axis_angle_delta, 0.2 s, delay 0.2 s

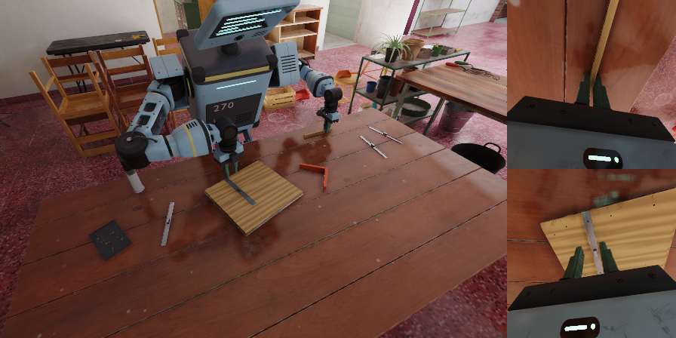R 343 -119 97, 0 0 -100, -27 96 0, 30. L 153 524 15, 0 0 -100, -100 5 0, 8. Base. Camera 1071 -325 766, -69 29 -66, 41 91 -3

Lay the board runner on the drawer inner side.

right position: 1.0 2.7 1.6; rotation: 0.94 0.01 -0.35 7.4; gripper: 3.4
left position: 0.5 -0.5 3.7; rotation: -0.43 -0.11 -0.90 1.7; gripper: 0.0
base: 0.0 0.0 0.0
